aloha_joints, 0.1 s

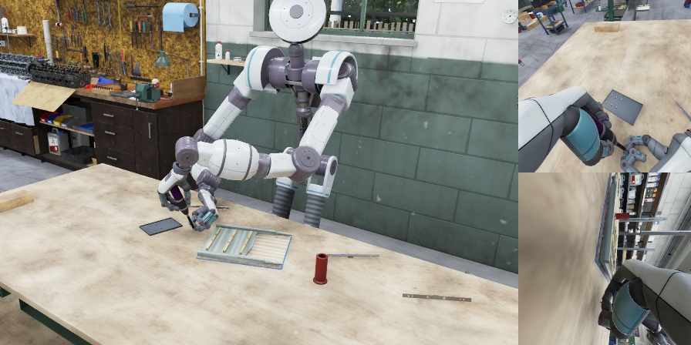R joints 30 37 -46 106 0 -25 -26, 674 -88 780, 83 -14 -55, 22 97 9, 0, tips 24 49 133, 28 65 135, 9 55 83. L joints 68 8 -48 71 57 -88 -1, 726 -104 903, -42 9 -90, -57 74 34, 23, tips 21 -30 152, 33 -73 154, 9 -75 154. Torso joints 526. Base. Camera 1916 1053 1608, -78 -53 -33, -56 82 3
[1.184, 0.136, -0.841, 1.233, 0.997, -1.534, -0.013, 0.20, 0.021, -0.030, 0.152, 0.033, -0.073, 0.154, 0.009, -0.075, 0.154, 0.519, 0.641, -0.811, 1.841, 0.004, -0.433, -0.454, 0.00, 0.024, 0.049, 0.133, 0.028, 0.065, 0.135, 0.009, 0.055, 0.083, 0.526, 0.000, 0.000, 0.000]

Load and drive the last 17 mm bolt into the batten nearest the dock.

[1.194, 0.123, -0.821, 1.164, 1.091, -1.541, -0.200, 0.07, 0.024, -0.067, 0.139, 0.031, -0.061, 0.150, 0.008, -0.055, 0.144, 0.519, 0.641, -0.811, 1.842, 0.004, -0.433, -0.454, 0.00, 0.024, 0.052, 0.132, 0.029, 0.062, 0.134, 0.009, 0.055, 0.084, 0.526, 0.000, 0.000, 0.000]
